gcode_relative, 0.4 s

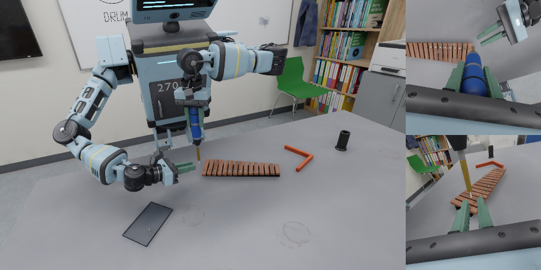R 417 -54 89, -18 97 -19, 98 19 5, 15. L 407 -18 260, 0 0 -100, -57 -82 0, 34. Base. Camera 1058 -186 585, -84 25 -49, 32 95 -7

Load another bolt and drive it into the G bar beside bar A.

T1 G91 G1 X50.3 Y-56.8 Z7.7 A-21.4 B-23.0 C15.0 S15.3
T2 G91 G1 X-4.8 Y27.2 Z-15.9 A0.0 B0.0 C0.0 S19.8
